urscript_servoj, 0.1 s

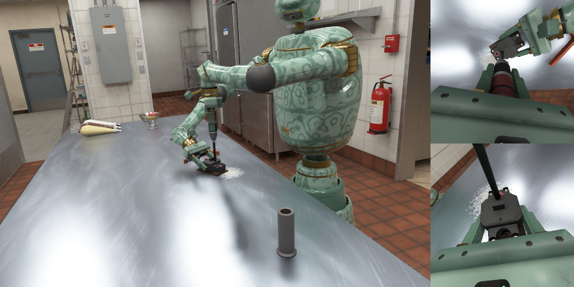R joints 72 17 -98 47 -57 84 -138, 486 -25 25, -41 78 -48, 89 46 0, 65. L joints 94 12 -86 91 121 -113 -81, 473 -2 190, 2 0 -100, -29 -96 0, 34. Torso joints 294. Base. Camera 804 1164 480, -27 -92 -28, -95 30 -8
servoj([1.2497, 0.2914, -1.7031, 0.8145, -1.0017, 1.4727, -2.4053]) # right
rq_move(104) # right
servoj([1.6356, 0.2021, -1.5024, 1.5852, 2.1161, -1.9750, -1.4089]) # left
rq_move(177) # left
set_torso([0.294])
set_base([0.000, 0.000, 0.0000])

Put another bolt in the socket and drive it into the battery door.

servoj([1.2503, 0.2903, -1.7041, 0.8138, -1.0027, 1.4749, -2.4050]) # right
rq_move(127) # right
servoj([1.6251, 0.2030, -1.5038, 1.5859, 2.1029, -1.9688, -1.4133]) # left
rq_move(200) # left
